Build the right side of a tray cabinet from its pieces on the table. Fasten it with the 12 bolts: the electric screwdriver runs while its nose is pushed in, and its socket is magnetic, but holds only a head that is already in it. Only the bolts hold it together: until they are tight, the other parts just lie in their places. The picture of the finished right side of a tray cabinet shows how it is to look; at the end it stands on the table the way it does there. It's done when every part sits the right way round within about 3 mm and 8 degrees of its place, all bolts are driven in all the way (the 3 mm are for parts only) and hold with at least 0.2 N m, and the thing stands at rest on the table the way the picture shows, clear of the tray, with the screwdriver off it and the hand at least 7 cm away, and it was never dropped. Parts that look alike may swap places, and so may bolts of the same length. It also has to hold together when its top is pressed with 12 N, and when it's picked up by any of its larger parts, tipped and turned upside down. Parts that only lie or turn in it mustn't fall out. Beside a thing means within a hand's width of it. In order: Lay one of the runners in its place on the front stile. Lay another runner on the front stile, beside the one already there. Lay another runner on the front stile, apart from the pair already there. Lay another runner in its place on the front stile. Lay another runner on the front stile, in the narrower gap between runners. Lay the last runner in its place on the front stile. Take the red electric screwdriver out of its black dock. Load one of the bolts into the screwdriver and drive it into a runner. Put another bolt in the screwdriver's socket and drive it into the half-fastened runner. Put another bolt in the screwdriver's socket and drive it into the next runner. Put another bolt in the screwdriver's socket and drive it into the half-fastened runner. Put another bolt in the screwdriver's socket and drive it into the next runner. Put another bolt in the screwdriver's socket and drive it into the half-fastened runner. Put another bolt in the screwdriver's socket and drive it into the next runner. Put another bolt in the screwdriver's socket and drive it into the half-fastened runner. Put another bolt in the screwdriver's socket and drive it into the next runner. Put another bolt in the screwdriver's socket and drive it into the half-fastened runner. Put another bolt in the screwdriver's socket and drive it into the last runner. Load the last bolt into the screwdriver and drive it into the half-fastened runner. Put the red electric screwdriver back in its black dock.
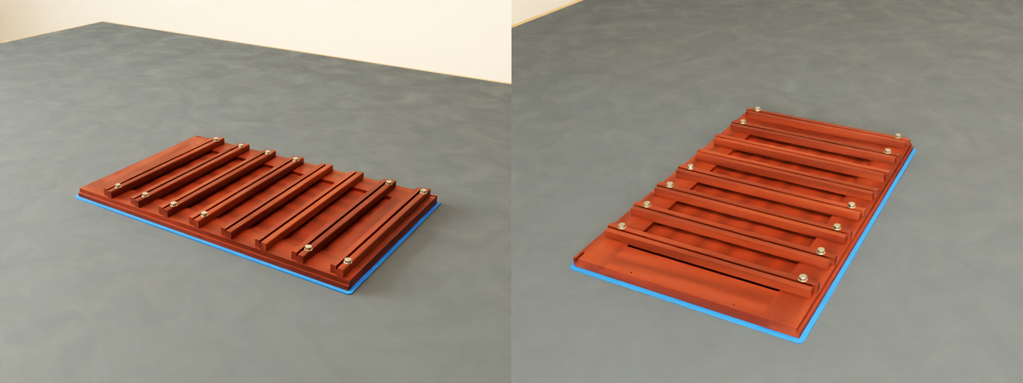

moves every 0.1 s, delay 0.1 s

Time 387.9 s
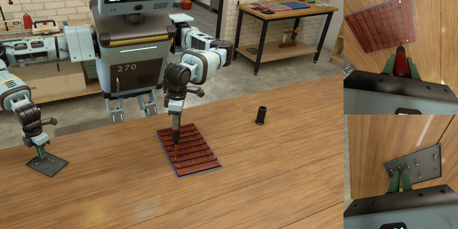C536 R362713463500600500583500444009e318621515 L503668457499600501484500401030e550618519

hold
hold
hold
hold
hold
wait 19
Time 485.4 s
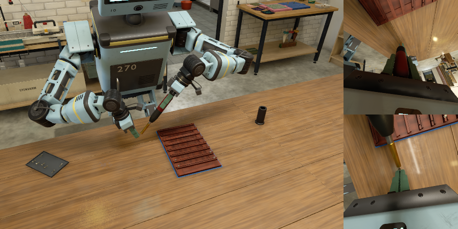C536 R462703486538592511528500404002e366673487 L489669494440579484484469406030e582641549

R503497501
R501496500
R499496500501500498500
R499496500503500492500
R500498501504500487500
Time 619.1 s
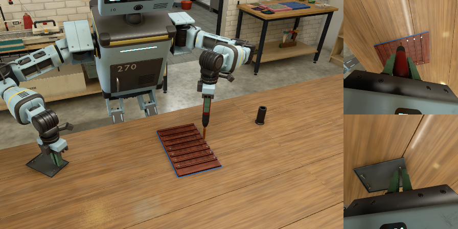C536 R383712452500600500589500453009e326640502 L536668487499600500485500401030e582629547

L500500501
L500500500
L500501500
hold
L499500500
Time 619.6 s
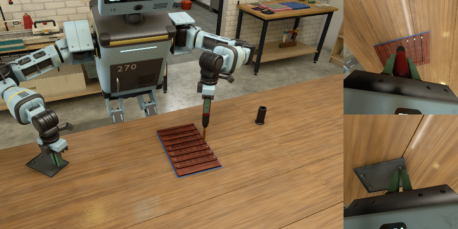C536 R383712452500600500589500453009e326640502 L536669487499600500485500401030e582629547

L499500500
L500501501
L500502501
L500503500
L500502500
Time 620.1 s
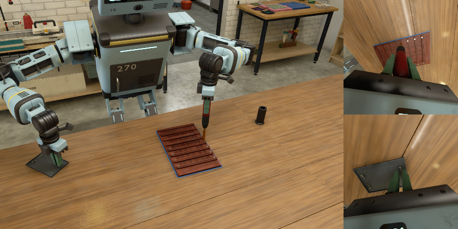C536 R383712452500600500589500453009e326640502 L536670487499600500485500401030e582630548

L500502500
L500502500
L500502500
L500499500
hold
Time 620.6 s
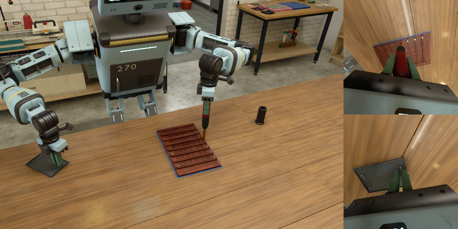C536 R383712452500600500589500453009e326640502 L536671487500600500485500401030e582630548

hold
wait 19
L499500500
L499503500
L500505500
L500506500
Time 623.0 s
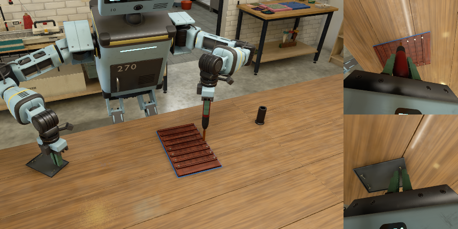C536 R383712452500600500589500453009e326640502 L536671487500600500485500401030e582630547

hold
hold
hold
hold
hold
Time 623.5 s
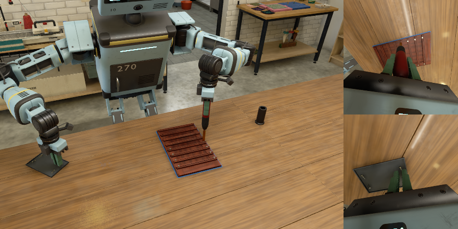C536 R383712452500600500589500453009e326640502 L536672487500600500485500401030e582631548

Le500507501
L500504501
L500505500
L500504500
L500504500
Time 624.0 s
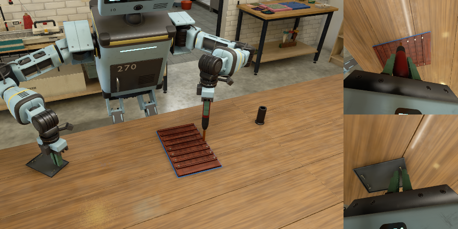C536 R383712452500600500589500453009e326640502 L536672487500600500485500401030e582632547

hold
L500505500
hold
hold
hold
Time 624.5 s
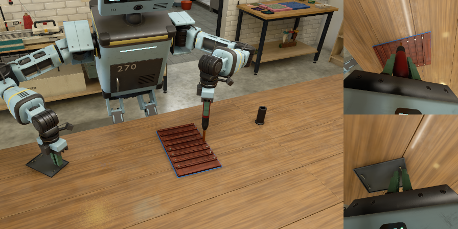C536 R383712452500600500589500453009e326640502 L536672487500600500485500401030e582632547

hold
L500505500
hold
hold
hold
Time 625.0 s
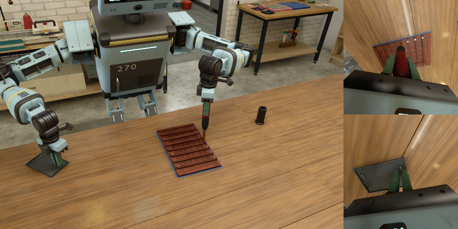C536 R383712452500600500589500453009e326640502 L536673487500600500485500401030e582632547

hold
R500502500500498500500 L500505501
R500504500500497500500
R500505500500497500500
R500504500
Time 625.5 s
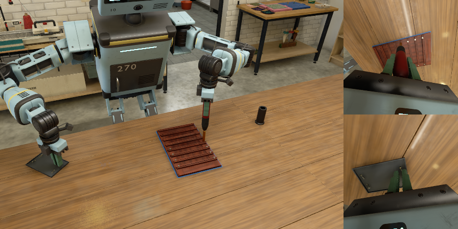C536 R383713452500600500590500456009e327640502 L536673487500600500485500401030e582633548

R500503500 L500505500
R500502500
R500502500
R500502500
R500502500
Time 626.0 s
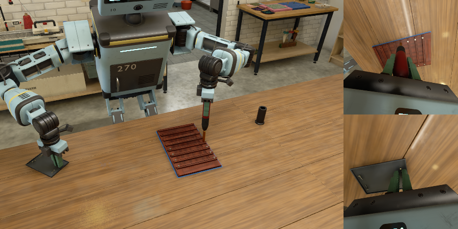C536 R383715452500600500590500457009e327640502 L536673487500600500485500401030e582633548

R500502499 L500505500
R500502499
R500502500
R500502500
R500502500
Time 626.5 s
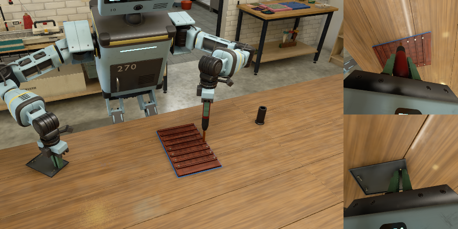C536 R383716452500600500590500457009e327641502 L536673487500600500485500401030e582633548

R500503499 L500505500
R500500500
hold
hold
hold
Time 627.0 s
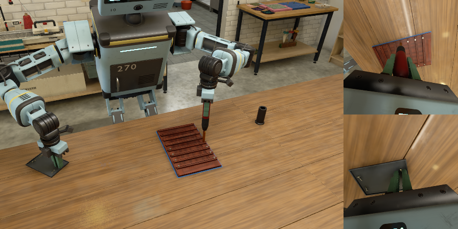C536 R383716453500600500590500457009e327641502 L536673487500600500485500401030e582633548

hold
hold
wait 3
L500505500
R500500499500500500491
R500501499
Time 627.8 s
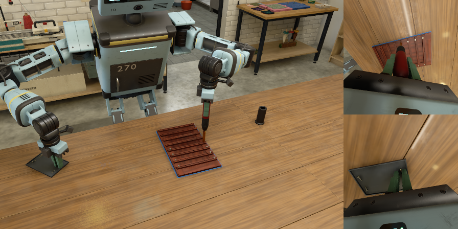C536 R383716453500600500590500457009e327641502 L536673487500600500485500401030e582633548

hold
R501501500
hold
hold
hold
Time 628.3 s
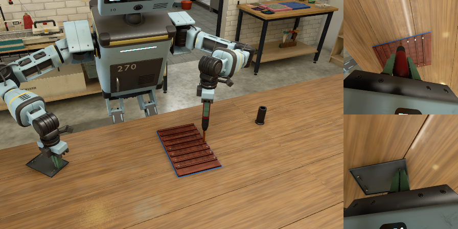C536 R383716452500600500590500457002e327641502 L536673487500600500485500401030e582633548

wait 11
R500500500
R500497499
R501492499
R503487500
R506485502500501499500
R515486505501503498500
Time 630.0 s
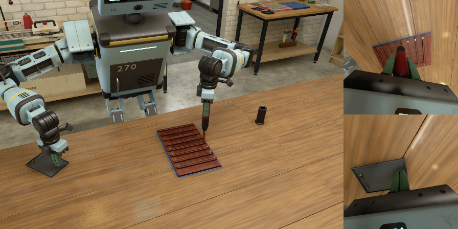C536 R383713452500600500590500457002e327640502 L536673487500600500485500401030e582633548

R525488509501505498500
R536493513502507497500
R544497517502509496500
R549500518502509496500
R550500518502509496500
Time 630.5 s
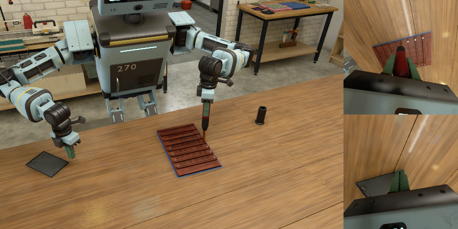C536 R399707458506600502585496447002e331644498 L536673487500600500485500401030e582633548

R551500518502510495500
R552500519503510495500
R552501519503510496500e532521483
R552501519503510496500
R552500519503510495500
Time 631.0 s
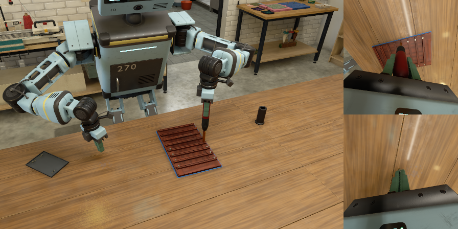C536 R427707468514599504573493432002e346657489 L536673487500600500485500401030e582633548

R551500518503510495500
R551500518503510496500
R552500518504509496500
R552501518504509496500
R551501519504510496500
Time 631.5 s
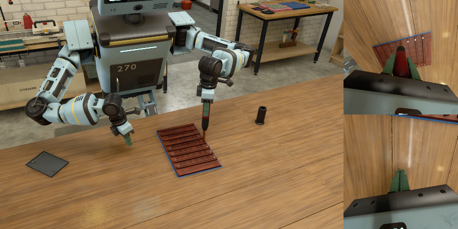C536 R456707478523597507558492419002e368668482 L536673487500600500485500401030e582633548

R551500519504510496500
R552500519504509496500
R552500519504509496500
R550500519504509496500
R547500517504509496500
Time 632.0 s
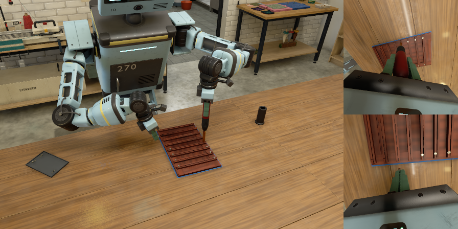C536 R485707488531594510542496409002e393676483 L536673487500600500485500401030e582633548

R542502515504508496500
R533505512503506497500
R523508508502504498500
R513510504501503499500
R505510502
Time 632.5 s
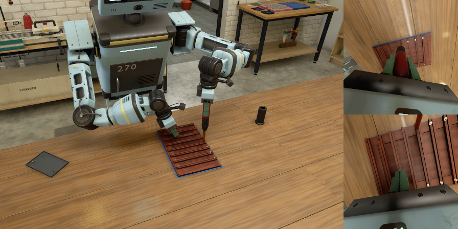C536 R506709496538592511529500404002e411679487 L536673487500600500485500401030e582633548

R501507501500500499500
R499505500
R499505499
hold
hold
hold
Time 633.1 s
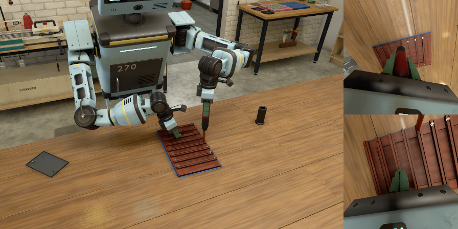C536 R507711496540591511528499404002e411680489 L536673487500600500485500401030e582633548

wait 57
L500504500
L500495500
L499485500e501489499
R499502499 L499485500e501485500
R500497500 L500490500
R499492500 L500495500e501493501
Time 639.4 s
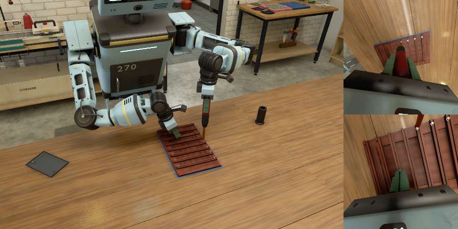C536 R507711496539591511528499404002e411680488 L535668487499600500485500401030e582629547

R497489500 L499497500
R489489497 L494496501499500502500
R481489495 L487496502498501505500
R470491493 L480499504497502509500
R461494492 L474501504496502512500
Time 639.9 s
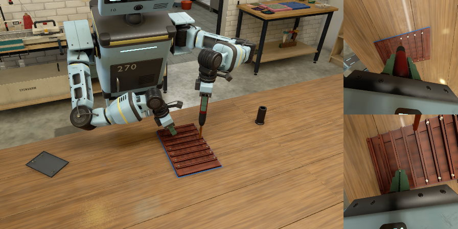C536 R501705495539591511528499404002e407678486 L532667488494600498483497401030e582628548

R455496490 L469502505496502513500
R452496488e453499499 L465503506496502515500
R450495488 L464503506495502516500
R450496489 L465503507495502516500
R455496490 L465503507495503515500
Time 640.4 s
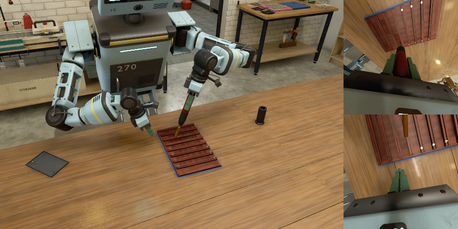C536 R475703489539591511528499404002e383677485 L513669491467594491482484403030e584635551

R462497491 L465502506494503515500
R472498493 L466501504495502514500
R482499495 L469499503496501512500
R491500497 L473497501497501509500
L478496500498501506500
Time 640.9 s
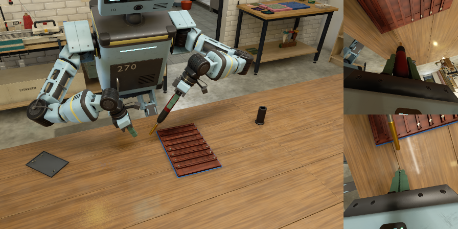C536 R459701485539591511528499404002e364673488 L495669494444581485484472405030e583644552

L485496499498501503500
L491497498
L496498499500500501500
hold
hold
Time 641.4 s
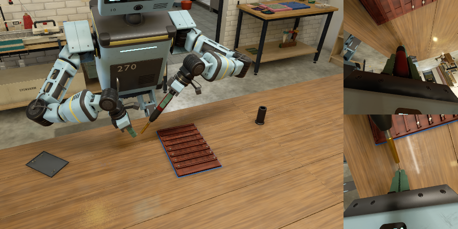C536 R458701485539591511528499404002e363672488 L489668494440579484485470406030e580646549

hold
hold
L500499500
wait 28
R503502502
R507505504
R509505504
R508503503
R506500502
